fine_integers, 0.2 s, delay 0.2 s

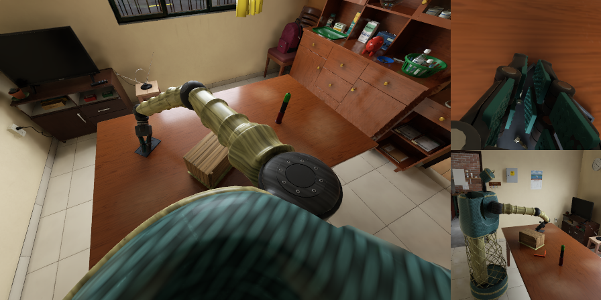R 843 -176 33, -51 49 -71, 70 72 0, 10. Base. Head -50 54. Camera 98 -56 817, 38 -45 -81, -76 -65 0
84332,-17583,3295,-8982,-22148,-3719,1030,0,0,0,-8646,9425

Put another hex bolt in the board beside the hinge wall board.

84262,-17599,3307,-8985,-22142,-3709,535,0,3,-1,-8637,9422
